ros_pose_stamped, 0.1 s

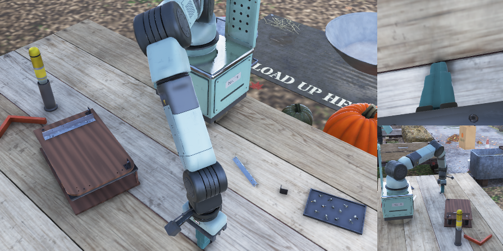R 410 363 21, -1 0 -100, 0 -100 0, 0. Camera 835 708 871, -56 -51 -66, -67 75 -1
pose: {position: {x: 0.4097, y: 0.3631, z: 0.0205}, orientation: {x: 1.000, y: -0.002, z: -0.003, w: 0.002}}
gripper: {position: 0.0000}

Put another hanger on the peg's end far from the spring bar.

pose: {position: {x: 0.4104, y: 0.3636, z: 0.0161}, orientation: {x: 1.000, y: -0.002, z: -0.002, w: 0.002}}
